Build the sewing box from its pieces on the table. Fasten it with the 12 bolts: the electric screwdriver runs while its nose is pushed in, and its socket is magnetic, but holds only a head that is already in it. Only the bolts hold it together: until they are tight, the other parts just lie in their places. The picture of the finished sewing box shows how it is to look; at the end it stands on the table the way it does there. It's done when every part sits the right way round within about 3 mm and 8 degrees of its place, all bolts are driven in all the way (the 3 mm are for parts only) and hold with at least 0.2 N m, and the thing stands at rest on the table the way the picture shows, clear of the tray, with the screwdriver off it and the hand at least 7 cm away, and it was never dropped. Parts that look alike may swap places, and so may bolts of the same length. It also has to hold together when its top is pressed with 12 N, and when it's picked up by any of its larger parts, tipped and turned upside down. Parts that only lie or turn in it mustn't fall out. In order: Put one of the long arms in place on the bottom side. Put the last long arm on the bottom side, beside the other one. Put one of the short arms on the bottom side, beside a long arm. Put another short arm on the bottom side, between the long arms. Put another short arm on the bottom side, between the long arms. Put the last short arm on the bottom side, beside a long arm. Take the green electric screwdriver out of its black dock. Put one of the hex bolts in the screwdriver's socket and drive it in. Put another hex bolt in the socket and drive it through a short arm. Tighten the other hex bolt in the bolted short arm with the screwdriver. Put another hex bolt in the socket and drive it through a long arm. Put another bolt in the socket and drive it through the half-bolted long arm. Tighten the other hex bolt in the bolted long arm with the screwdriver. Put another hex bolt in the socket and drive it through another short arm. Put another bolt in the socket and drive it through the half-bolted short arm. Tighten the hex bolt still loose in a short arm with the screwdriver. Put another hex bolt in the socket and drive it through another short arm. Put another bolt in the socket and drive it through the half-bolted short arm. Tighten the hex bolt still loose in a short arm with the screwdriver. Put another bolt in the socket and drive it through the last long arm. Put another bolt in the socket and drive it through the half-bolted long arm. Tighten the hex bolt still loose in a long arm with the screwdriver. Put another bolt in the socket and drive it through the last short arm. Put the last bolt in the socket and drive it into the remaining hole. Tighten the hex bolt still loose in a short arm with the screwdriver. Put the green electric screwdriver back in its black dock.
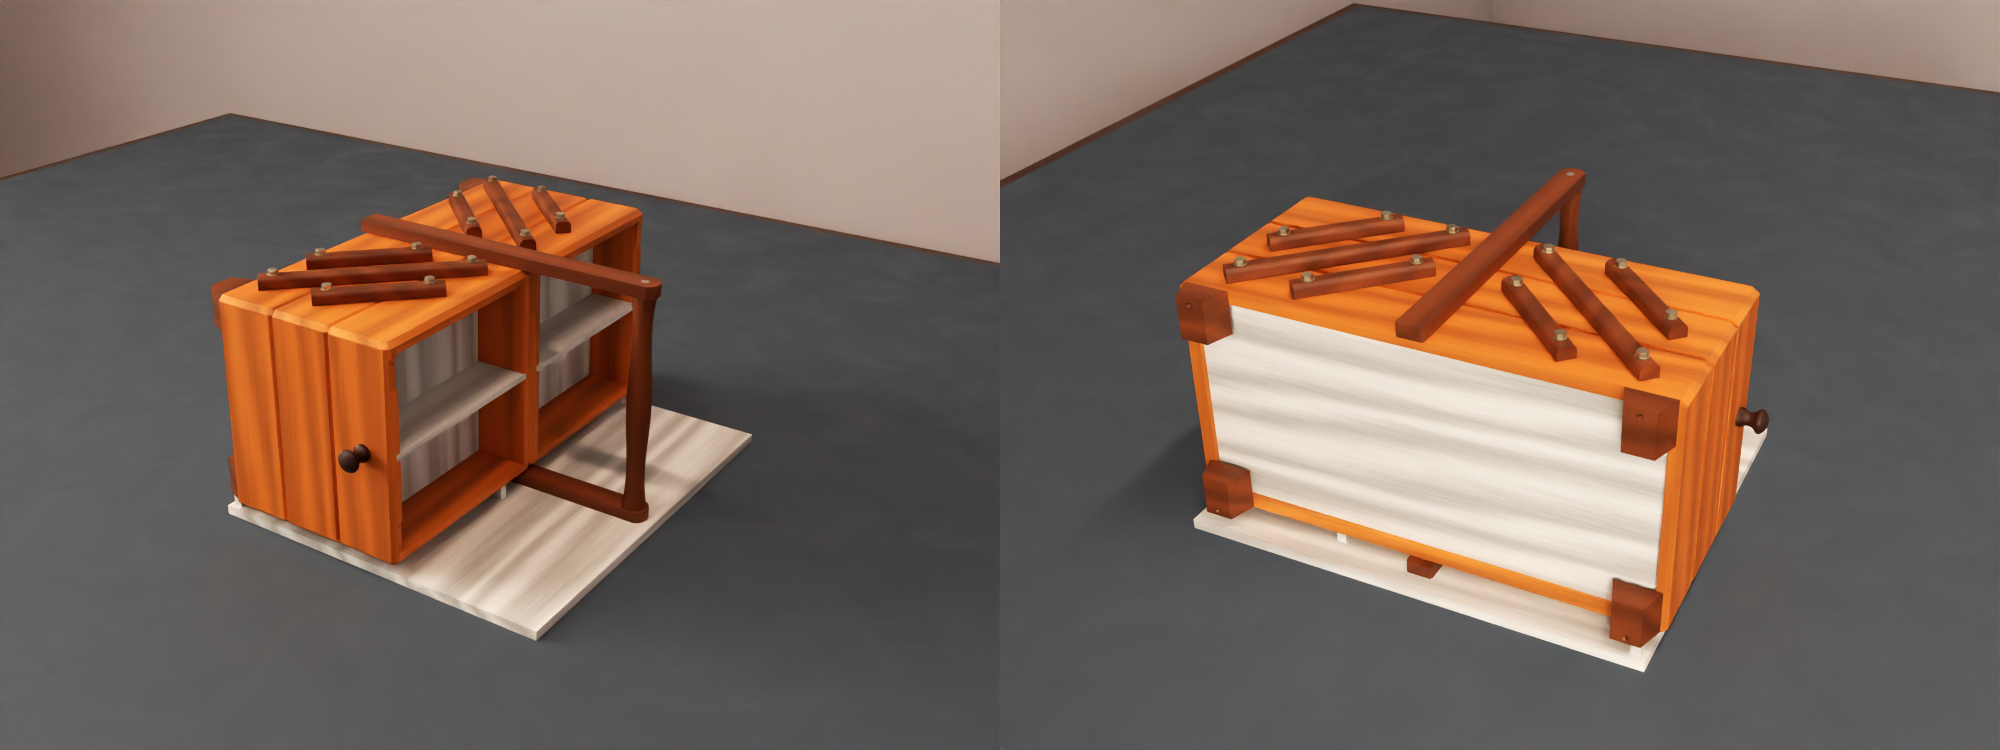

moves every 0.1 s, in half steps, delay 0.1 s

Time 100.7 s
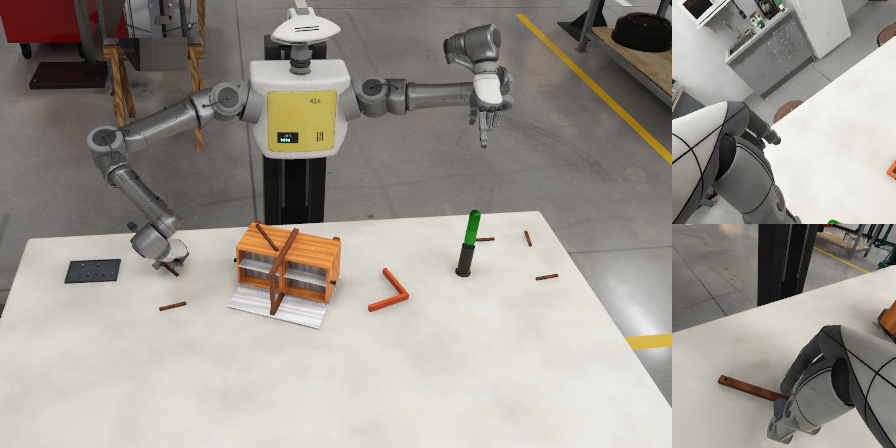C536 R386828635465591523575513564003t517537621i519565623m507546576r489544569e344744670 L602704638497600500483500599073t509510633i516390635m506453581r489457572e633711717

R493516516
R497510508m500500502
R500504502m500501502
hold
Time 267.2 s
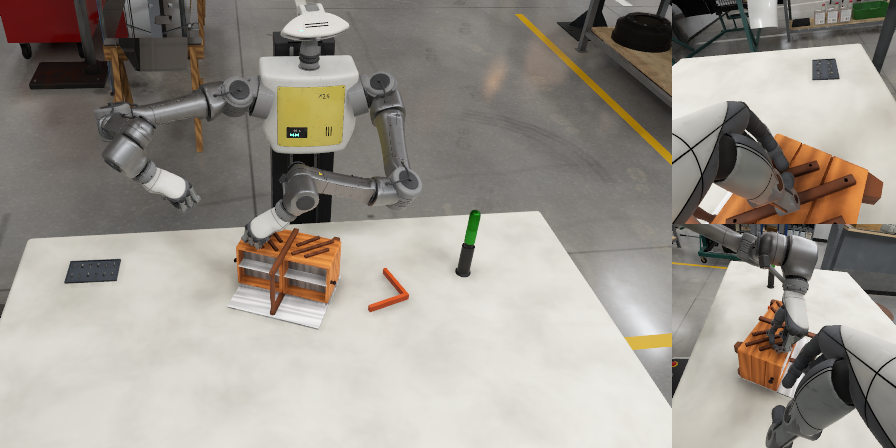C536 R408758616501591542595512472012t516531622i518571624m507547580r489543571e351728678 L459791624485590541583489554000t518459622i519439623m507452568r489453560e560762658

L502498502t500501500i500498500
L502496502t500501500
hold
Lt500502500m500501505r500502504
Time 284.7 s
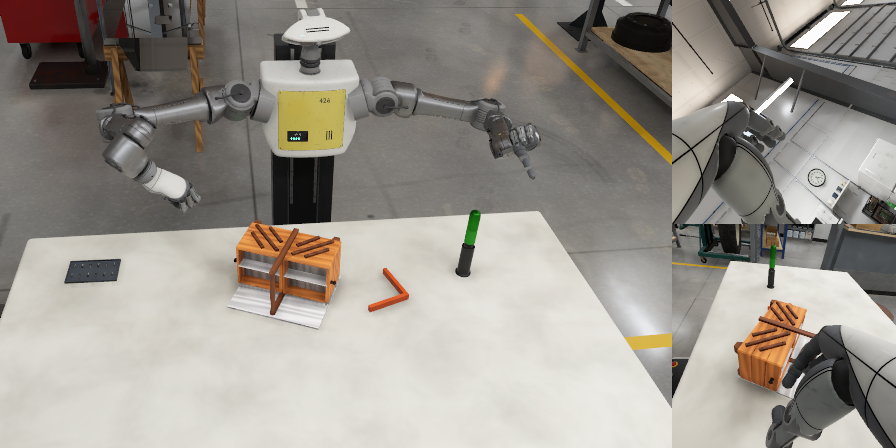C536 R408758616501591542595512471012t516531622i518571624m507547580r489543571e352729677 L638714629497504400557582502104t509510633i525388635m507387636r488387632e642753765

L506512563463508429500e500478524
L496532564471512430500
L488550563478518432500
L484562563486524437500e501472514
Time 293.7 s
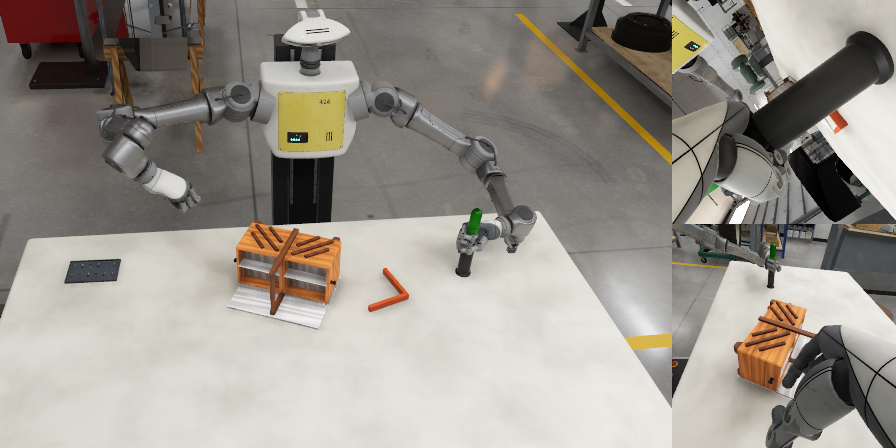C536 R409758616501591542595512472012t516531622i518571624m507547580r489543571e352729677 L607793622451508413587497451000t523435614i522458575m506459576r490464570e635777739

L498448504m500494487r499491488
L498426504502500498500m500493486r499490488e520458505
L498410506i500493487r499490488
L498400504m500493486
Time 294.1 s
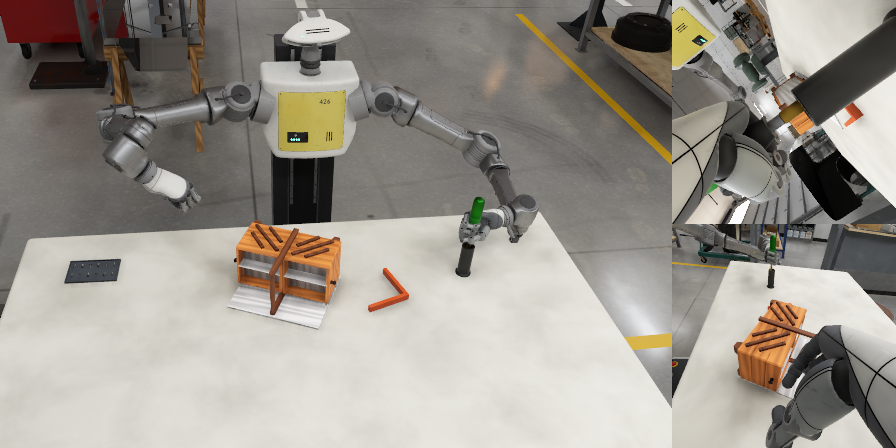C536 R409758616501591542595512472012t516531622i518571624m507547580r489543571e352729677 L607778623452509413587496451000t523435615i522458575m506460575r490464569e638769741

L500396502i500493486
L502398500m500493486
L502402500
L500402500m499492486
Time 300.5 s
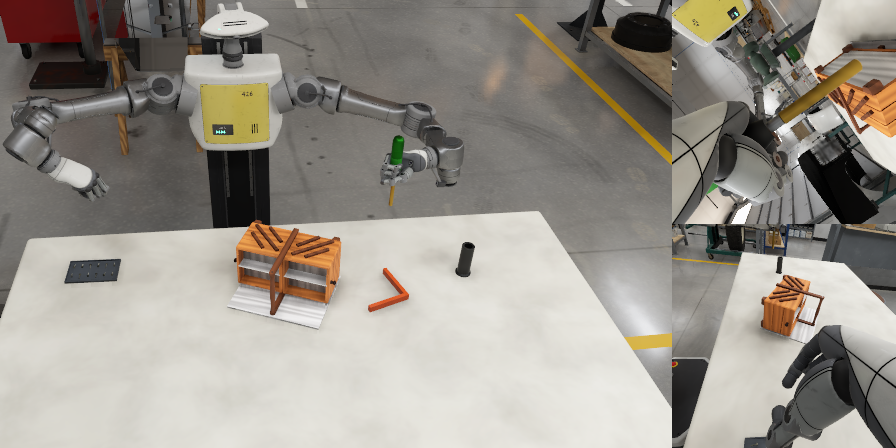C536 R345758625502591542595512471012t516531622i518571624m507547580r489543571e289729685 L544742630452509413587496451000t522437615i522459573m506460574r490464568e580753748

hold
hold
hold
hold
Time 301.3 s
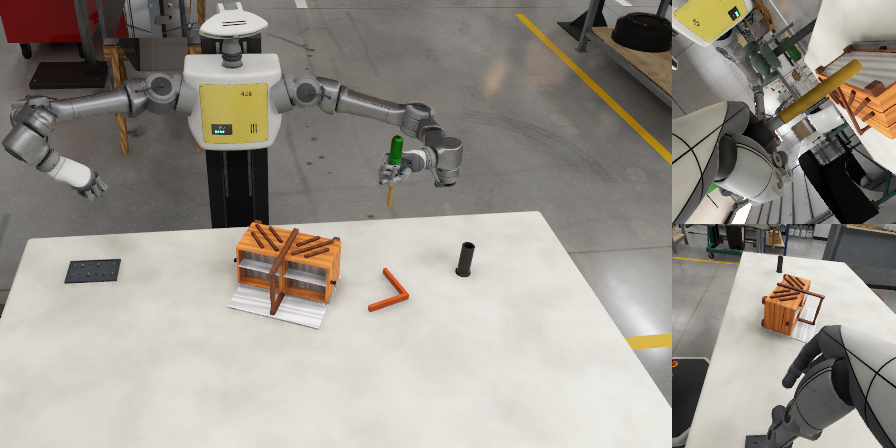C536 R346758625501591542595512472012t516531622i518571624m507547580r489543571e289729686 L545743631451508413587497451000t522436615i522459573m506460574r490464568e580752748

hold
hold
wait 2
Le497512492
Le489540483
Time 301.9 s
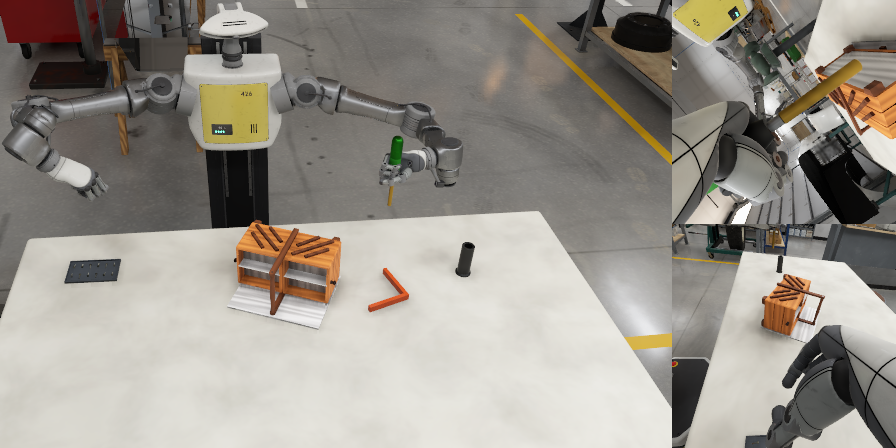C536 R346758625501591542595512472012t516531622i518571624m507547580r489543571e289729686 L545743631452508413587497451000t522436615i522459573m506460574r490464568e579754747

Le482562473
Le476568464
L498496502e471568458
Le467564454
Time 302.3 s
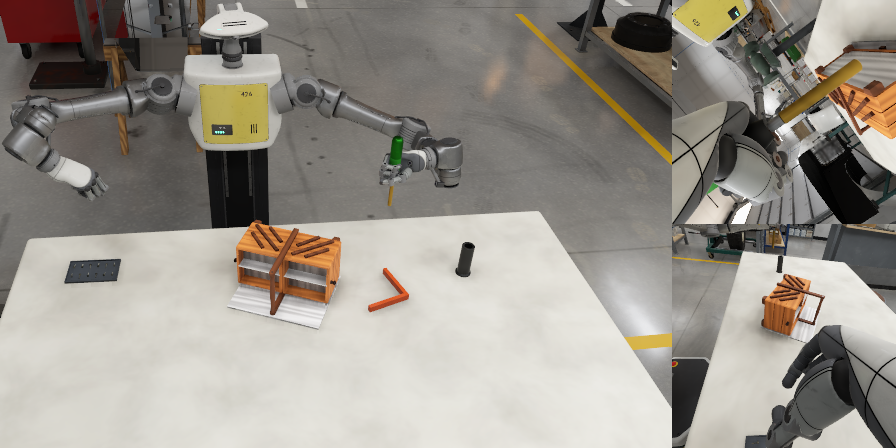C536 R346758625501591542595512472012t516531622i518571624m507547580r489543571e289730686 L545743631452508413587497451000t522436615i522459573m506460574r490464568e575768741

Lr499489490e463560449
Le467544456
hold
hold
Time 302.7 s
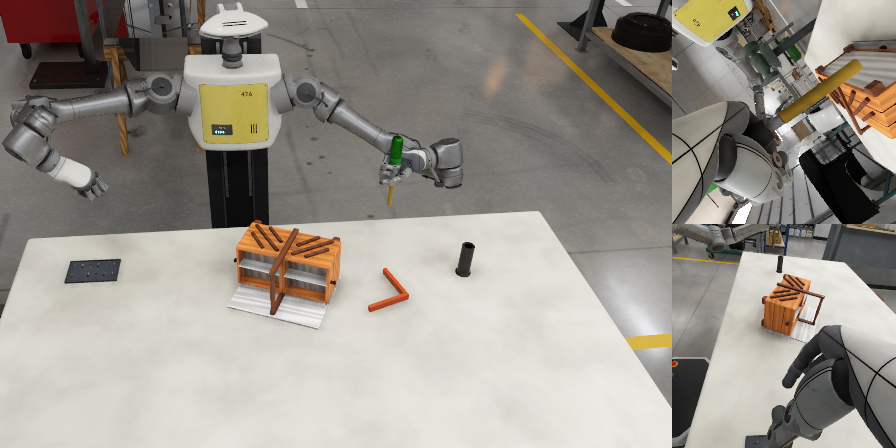C536 R346758625501591542595512472012t516531622i518571624m507547580r489543571e289729686 L545743631452508413587497451000t522436615i522459573m506460574r490464568e568778734

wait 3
Lr499489491
hold
hold
R498500502t500502500i500497500 L498498502
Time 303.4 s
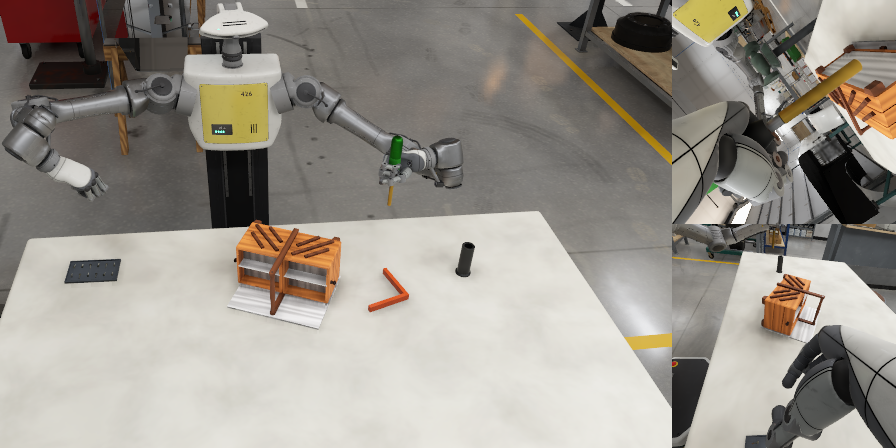C536 R346758625501591542595512472012t516531622i518571624m507547580r489543571e289729686 L544743631451508413587497451000t522436615i522459573m506460574r490464568e569778734

R498506500498498500500t501504500i501495500 L490498499m499491488
R494522498498494500500 L474496492502498498500
R484548493496490500500t501504500i501495500 L449494481502496498500
R477572490492486501500t500501500i500499500 L426494471500494500500
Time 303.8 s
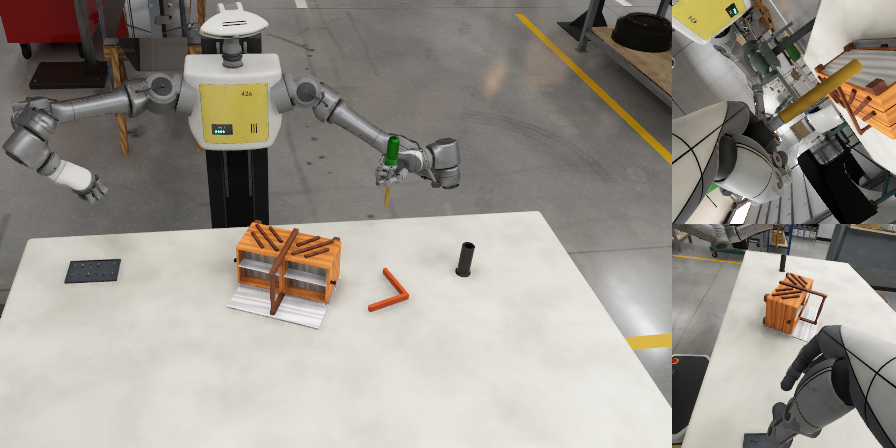C536 R344764623499591540596511475005t517535622i519566624m507547580r489543571e289732685 L539743628453509412588497452000t522436615i522459573m505460574r490464568e568779732

R475582488490484501500t500503499i500496498m500500498r500500499 L410496466500494500500m500492487r499490490
R473584488490482501500t501506499i501494498m500500496r500500497 L406496466502492498500e476520466
R473588486490480501500i501494498 L406496466502492498500
R475588486490480499500t500504499m500500497r500500497 L406496466500494500500
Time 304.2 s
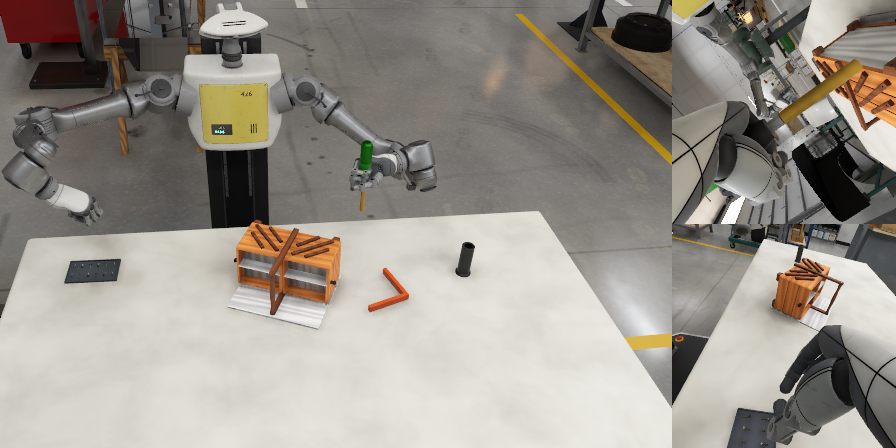C536 R338783620494594533599511488000t518540621i520560622m507547577r489544569e290741684 L520742619458510410590496457000t522436615i522459573m506460574r490464568e563782726

R475588486490482499500t499498501i499503502m500500503r500500502 L406500466500494500500
R477586486490482501500m500500502r500500503 L406498468500494500500
R479586485490480501500m500500502e517538485 L404496470500492500500
R479582485490480499500m500500502 L406494470502492498500
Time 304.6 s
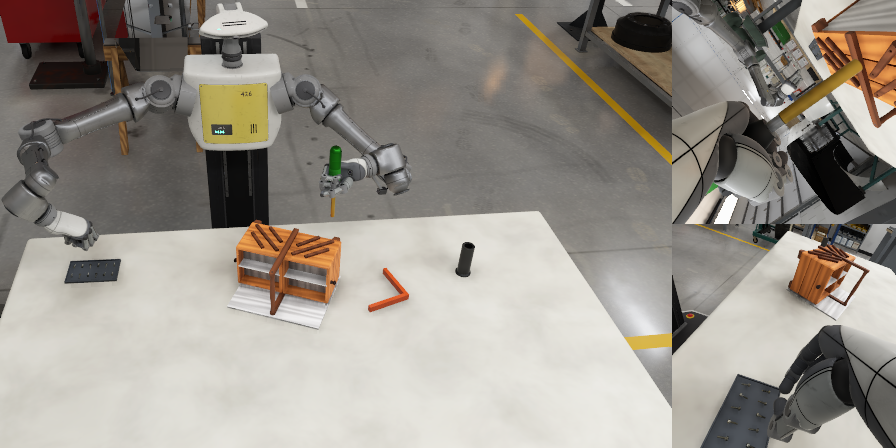C536 R333803615490596526600510501000t518538622i519563624m507547578r489543571e292750683 L499743611463510408593496463000t522436615i521459573m506460574r490464568e558784717

R479576487490482499500 L406496468502494498500
R481562489492486499500 L410496468500494500500
R488538493494492500500 L416496470500494500500
R496514500 L431496475502496500500m501492487
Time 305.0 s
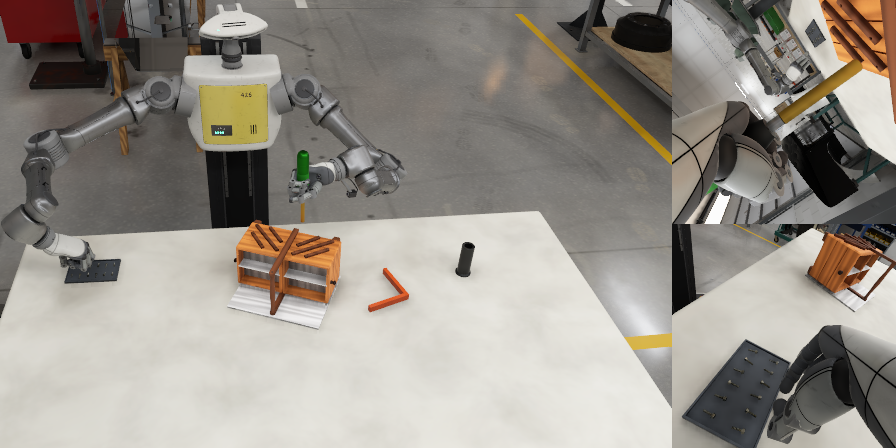C536 R329817612489597520599508511001t518538622i519563624m507546580r489544571e295756681 L478742602468510406595496468000t522436615i521459573m506460574r490464568e553781706

R500502502498498502500 L459496487502498500500
L482498497
L496498500
hold
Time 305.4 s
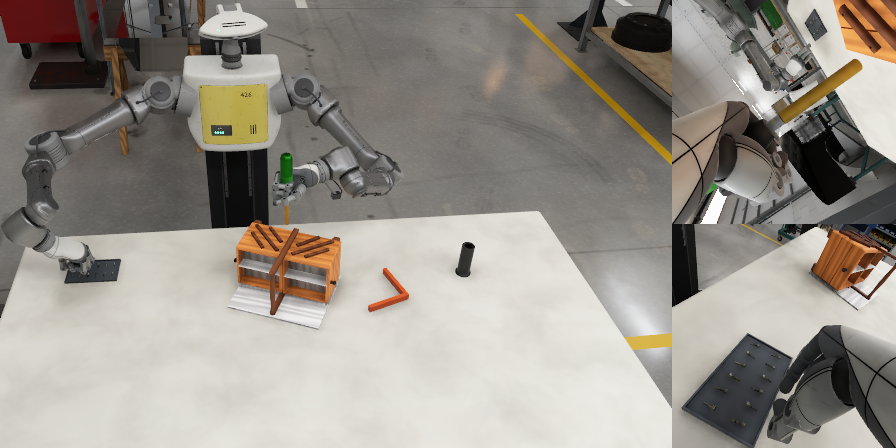C536 R329817612489598519599509512001t518538622i519563624m507546580r489544571e296757681 L474742600469510406595496468000t522436615i521459573m506460574r490464568e551780702

hold
hold
hold
Lm500492487
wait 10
Lr500489491
hold
hold
hold
hold
Lr499489491
Lm499492487
hold
hold
hold
hold
hold
Li501493486m500492487
hold
hold
Lr498489491
hold
hold
Lm501492487
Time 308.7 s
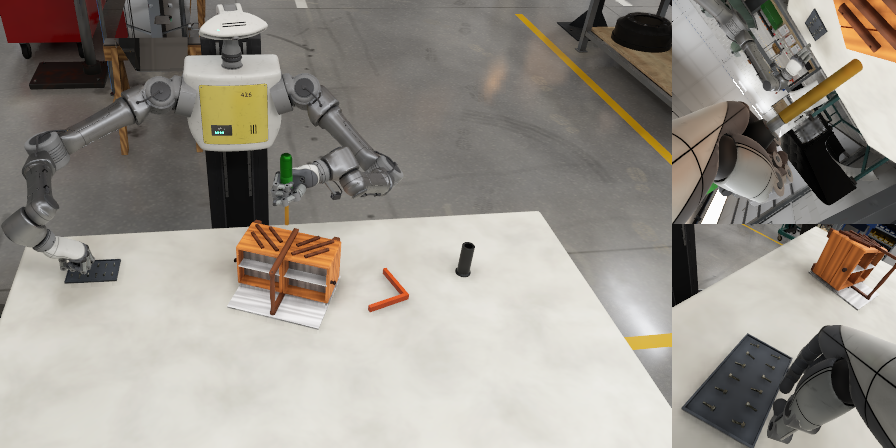C536 R329817612489598519599509512001t518538622i519563624m507546580r489544571e295757681 L474742600469510406595496468000t522436615i522459573m506460574r490464568e551780702

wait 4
R504500504 Lr499489490
R508504507500502500500
R519516509
R529528514500502500500 Lm500491488
R527526512500502500500
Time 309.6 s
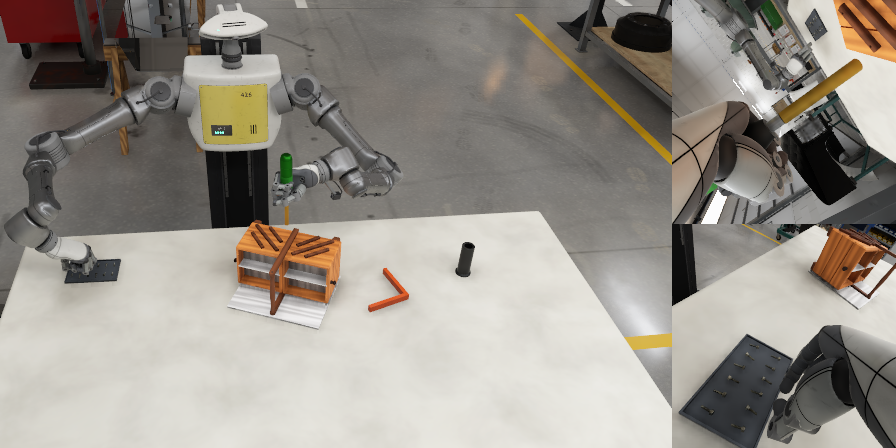C536 R333821613489597520599509511001t518538622i519563624m507546580r489544571e295759682 L474742600469510406595496468000t522436615i522459573m506460574r490464568e551780702

R518516507 Lr500489491
R508508505500502500500
hold
Li500492487
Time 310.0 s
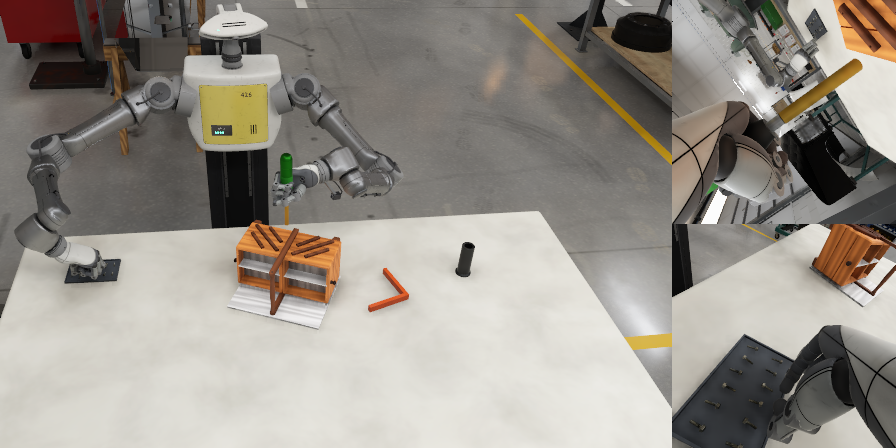C536 R335824614489597520599509510001t518538622i519563624m507546580r489544571e296760682 L474742600469510406595496468000t522436615i522459573m506460574r490464568e551780702

Lr499489491
hold
Lm499492487
hold
hold
hold
hold
hold
Lm500492487
Lr498490491
hold
hold
hold
hold
Lm501492487
hold
Lr500489491
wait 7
Li501493486m500492487
hold
hold
hold
hold
hold
hold
R504498506t500501500i500499499 Lm499491488r498490490
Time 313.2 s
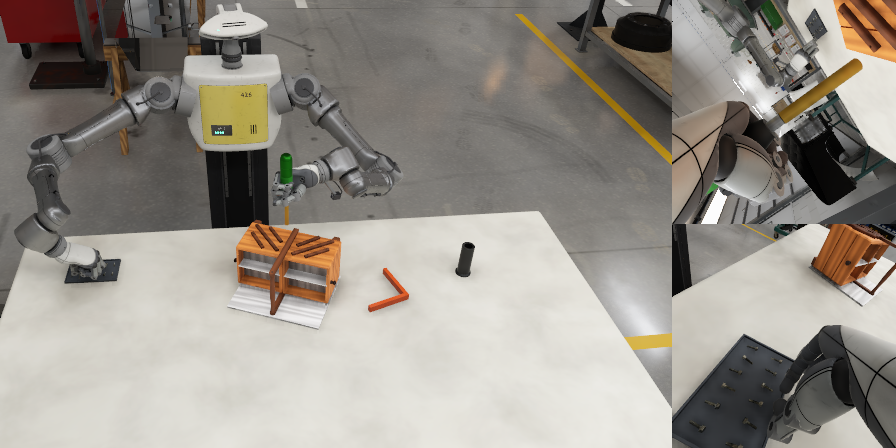C536 R335824614489597520599509510001t518538622i519563624m507546580r489544571e296760682 L474742600469510406595496468000t522436615i522459573m506460574r490464568e551780702

R505502510t500504499i501496498m500501498r500500499
R509506517t500506498i501494497m500500496r500500497 Li500492486
R512510525t500505498
R512514525t500503499i500496499m500500497r500500497 Lr499489491
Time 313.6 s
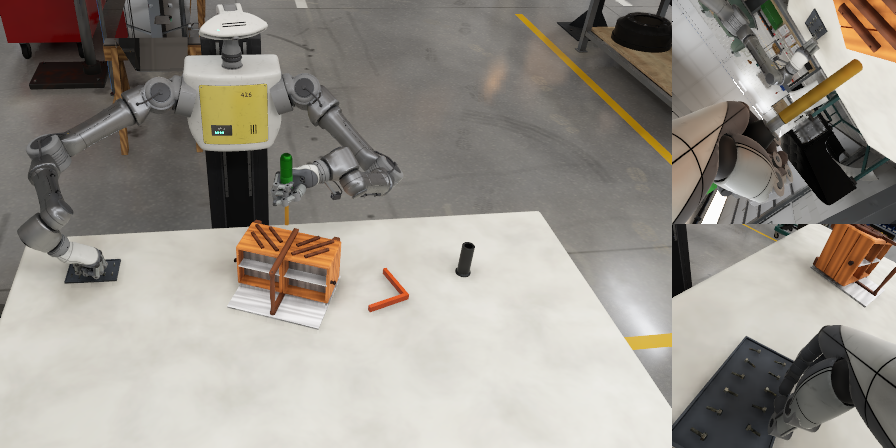C536 R337826617489597520599509510000t519543621i520558621m507547577r489544569e294761684 L474742600469510406595496468000t522436615i522459573m505460574r489465567e551780702

R509514515498502500500t499497502i499503503m500500502r500500503
R504512506
R502508504 Lm500492487
Ri500501500m500500502
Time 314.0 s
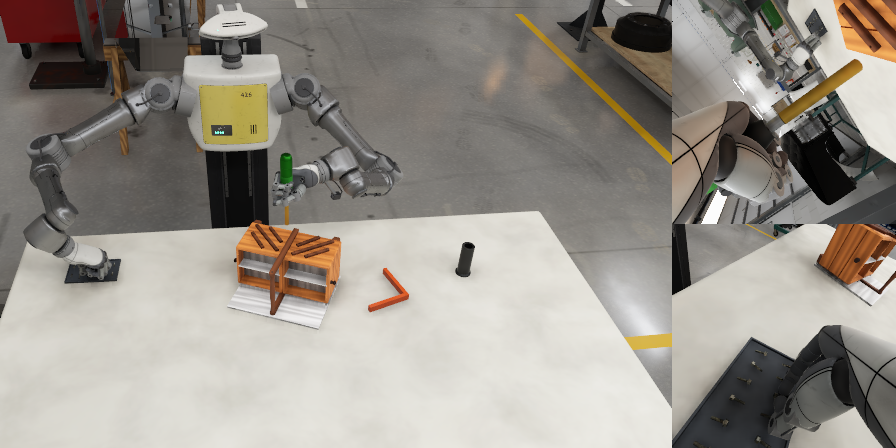C536 R338829619489598519599509509000t518540623i519561624m507546578r489544571e293763686 L474742600469510406595496468000t522436615i521459573m505460574r490464568e551780702

Rm500501502 Lr500489491
R500498502 Lm501491487
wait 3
R502498502
R502500502
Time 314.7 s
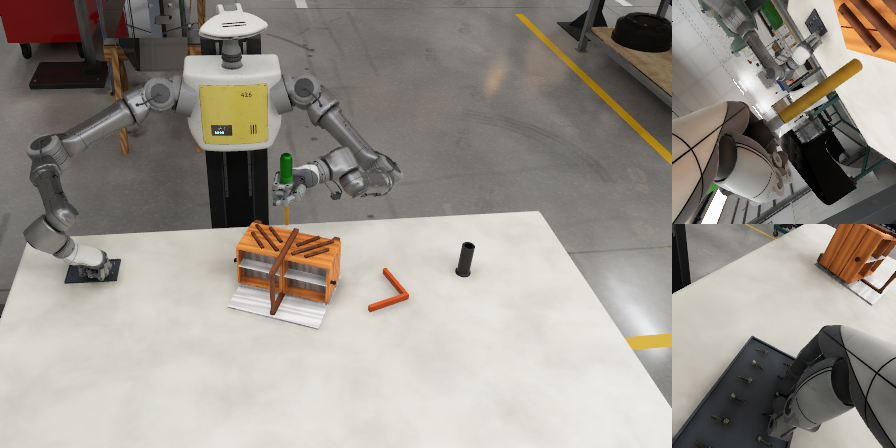C536 R338829619489598519599509509000t518540623i519562624m507547580r489544572e293763686 L474742600469510406595496468000t522436615i522459573m506460574r490464568e551780702

hold
hold
R500500502 Lr499489491
Rt500504500i500497500
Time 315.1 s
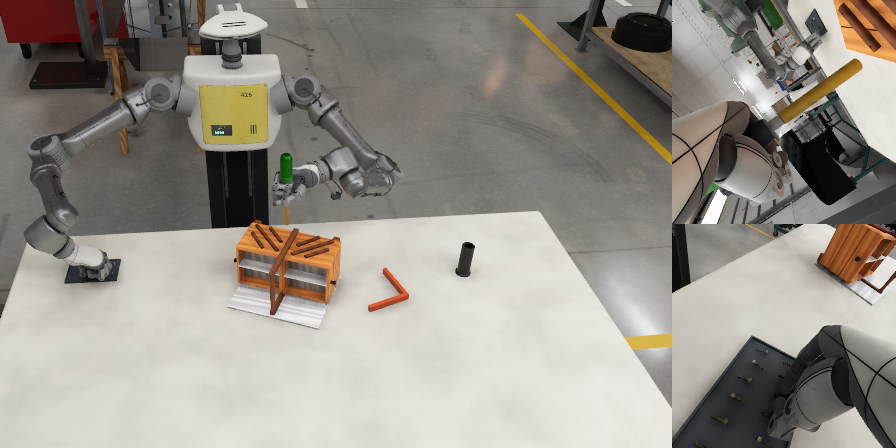C536 R338829619489598519599509509000t518540623i519562624m507547580r489544572e293763686 L474742600469510406595496468000t522436615i522459573m506460574r490464568e551780702

Rt501505500i500495500
Rt501506500 Lm500492488
Rt500502500i500499500
Rt501505498i501496498m500500498r500500498
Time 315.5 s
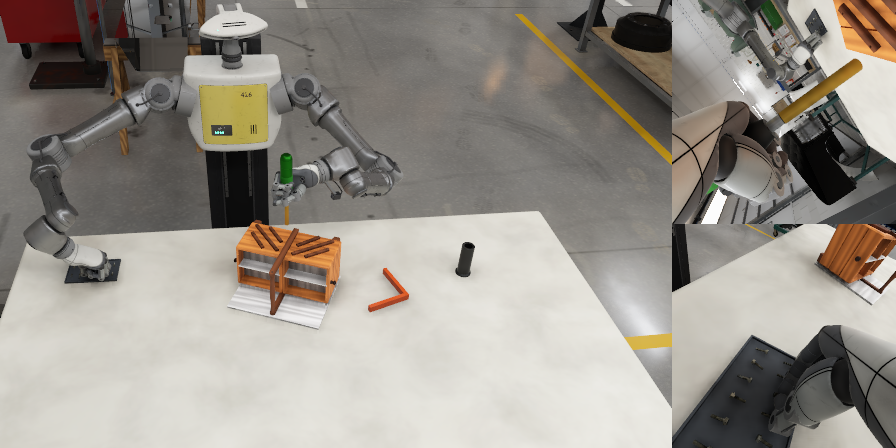C536 R338830619489598519599509509000t519545623i519558624m507547580r489544572e293763686 L474742600469510406595496468000t522436615i522459573m506460574r490464568e551780702

R502498502t501505498i501495498m500500496r500500497
Rr500500497
Rm500500497r500500497 Lr498489491
Rm500500497r500500497
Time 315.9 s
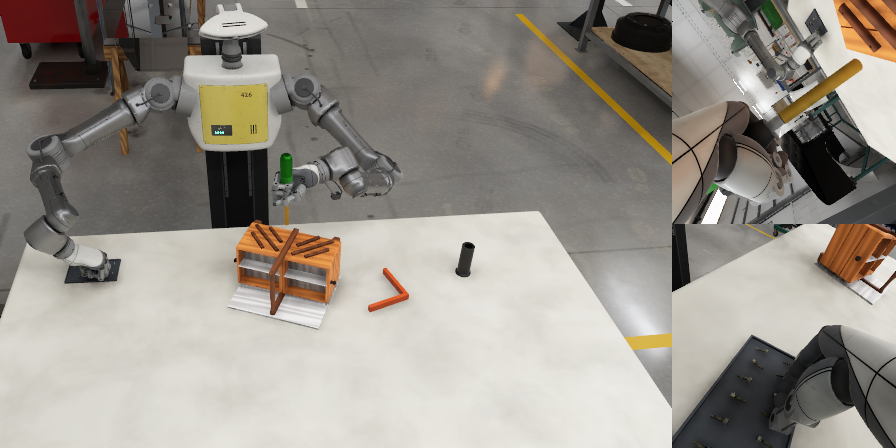C536 R338830619489598519599509509000t519545623i520557624m507547576r489544568e294763686 L474742600469510406595496468000t522436615i522459573m506460574r490464568e551780702

Rm500500497r500500497 Lm499491487
Rm500500497r500500497
Ri500497498m500500497r500501498e514530499
Rt500504499m500500499
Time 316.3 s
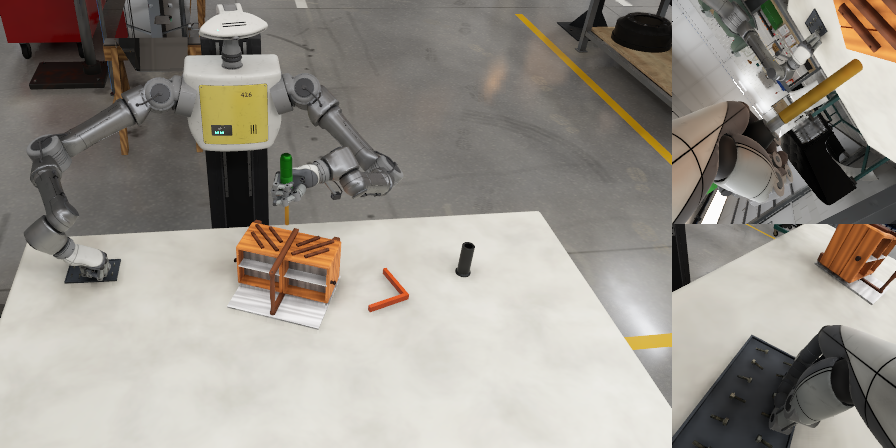C536 R338829619489598519599509509000t519545623i520557624m507548572r489544565e294765686 L474742600469510406595496468000t522436615i521459573m505460574r489464568e551780702

Ri500498499 Lr499489491
hold
Rt500503499m499500501r500500501 Lm500492488
Rm499500502 Lr500489491
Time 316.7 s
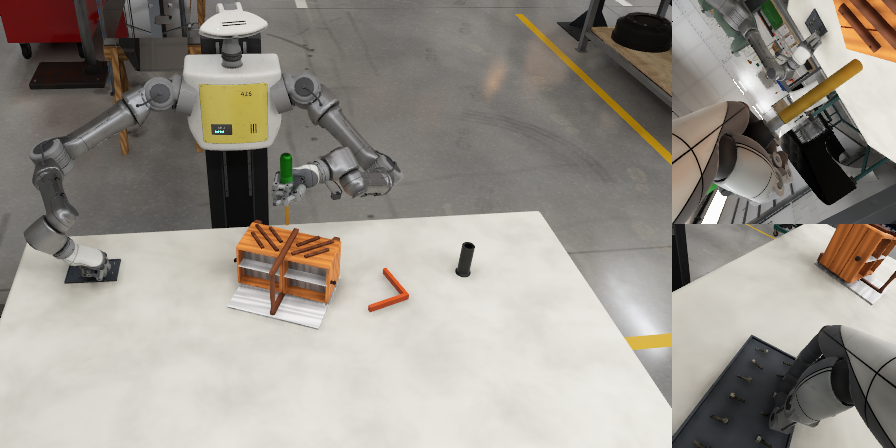C536 R338830619489598519599509509000t519546623i519557624m507547573r489545565e295766686 L474742600469510406595496468000t522436615i521459573m505460574r490464568e551780703

hold
Rr500500501 Li501492486m501491487
hold
Rm500500501r500500501
hold
R500498502
R504492502502502500500
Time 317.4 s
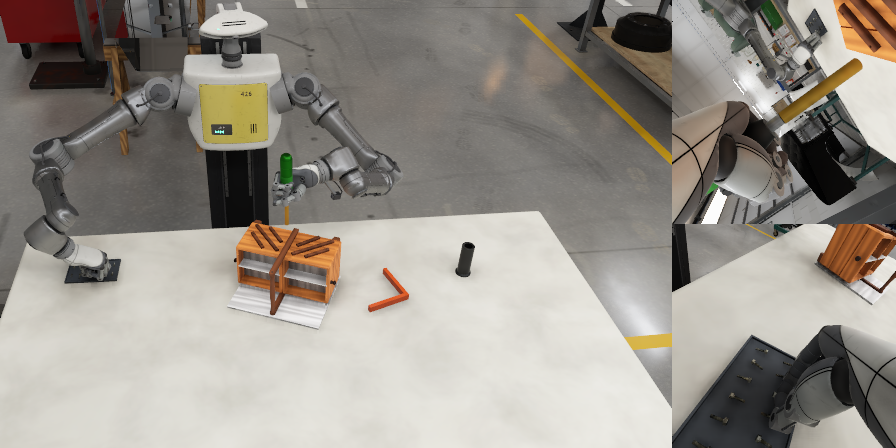C536 R338829619489597519599509509000t519546623i519557624m507547574r489545566e295766686 L474742600469510406595496468000t522436615i522459573m506460574r490464568e551780703

R508484499502506502500i500498499
R523476491506520504500
R539472485511538509500
R551472481515548511500
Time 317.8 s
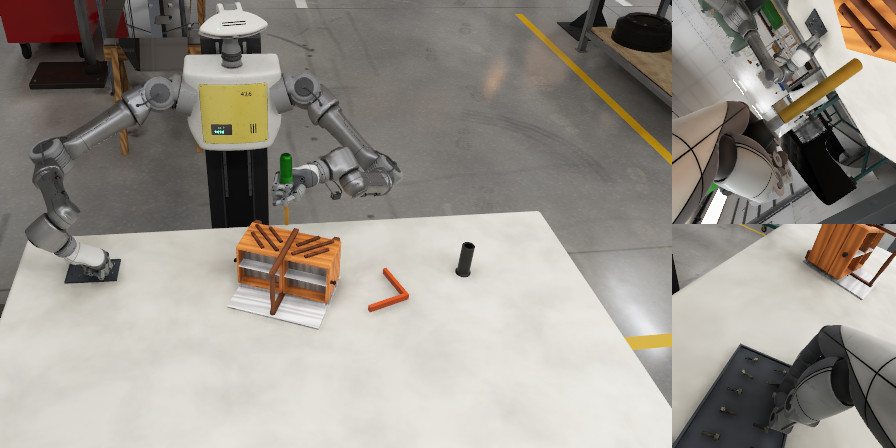C536 R343825616489595529598514489000t519546623i519557624m507547574r489545566e296765685 L474742600469510406595496468000t522436615i522459573m506460574r490464568e551780703

R556472478517554511500 Lr498490490
R558476476517556509500 Lm500492488
R558480478520556505500m500500501
R556482478520556503500 L500498502502498500500r499489491
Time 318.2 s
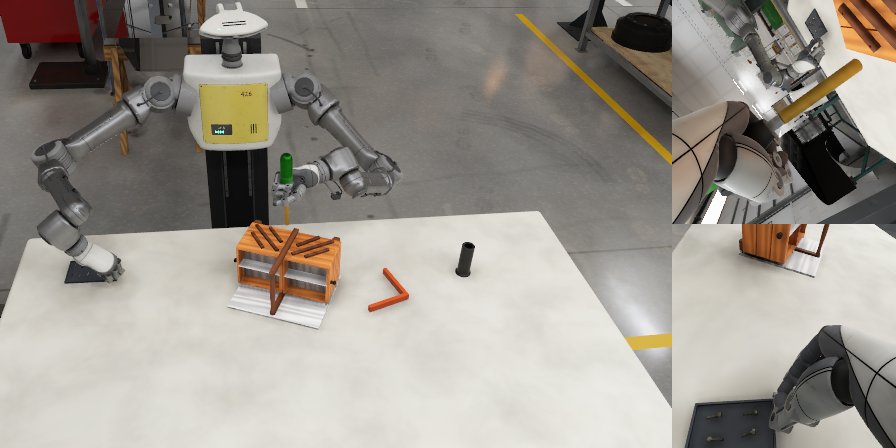C536 R354821613497590544587524457000t519546623i519557624m507547574r489545566e299765680 L474742600469510406595496468000t522436615i522459573m506460574r490465567e551780703

R554482477520558501500 L496500496504496500500e491502491
R554484477520558499500 L485506481512494503500
R551484479520556497500 L469516460522488505500m499491488
R551482479520556495500 L458520443530482506500
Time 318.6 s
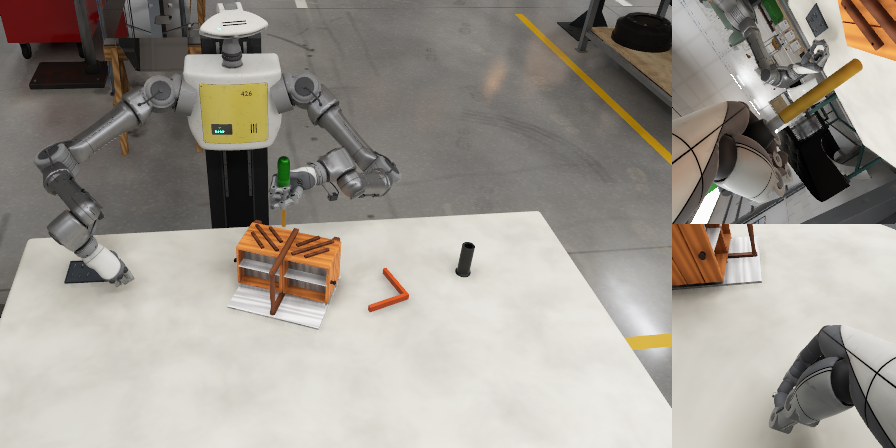C536 R368817608522580556559535427000t519546623i519557624m507547575r489545566e302766677 L470746593475520405597502475000t522436615i522459573m506460574r490464568e548778698

R551482479518558493500 L452522435534480508500
R553484483519558489500 L452522435533480510500
R555486486517556487500 L452522435533480512500
R555486486515556485500 L452522433533478514500
